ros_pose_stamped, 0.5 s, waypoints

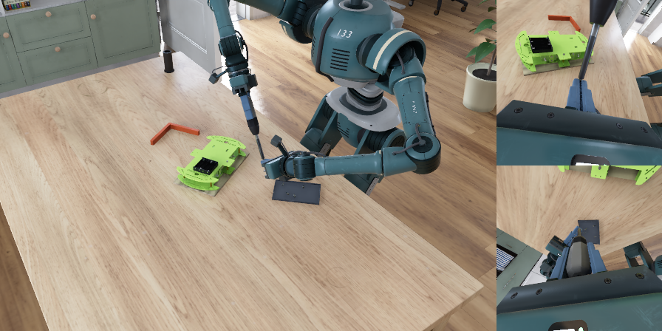R 427 16 242, -1 50 -87, -62 -68 -39, 31. L 425 102 110, 1 -87 -49, -100 -2 2, 2. Base. Camera 1107 1067 1017, -43 -67 -61, -84 54 0
right_pose: {position: {x: 0.4265, y: 0.0165, z: 0.2416}, orientation: {x: -0.913, y: 0.316, z: 0.087, w: 0.241}}
right_gripper: {position: 0.0312}
left_pose: {position: {x: 0.4247, y: 0.1016, z: 0.1102}, orientation: {x: 0.620, y: -0.600, z: 0.354, w: 0.361}}
left_gripper: {position: 0.0018}
base: {forward: 0.0000, left: 0.0000, turn_left: 0.000}

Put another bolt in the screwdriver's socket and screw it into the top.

right_pose: {position: {x: 0.4264, y: 0.0174, z: 0.2404}, orientation: {x: -0.916, y: 0.307, z: 0.087, w: 0.245}}
right_gripper: {position: 0.0004}
left_pose: {position: {x: 0.4248, y: 0.1003, z: 0.1165}, orientation: {x: 0.653, y: -0.632, z: 0.294, w: 0.297}}
left_gripper: {position: 0.0003}
base: {forward: -0.0001, left: -0.0002, turn_left: 0.000}
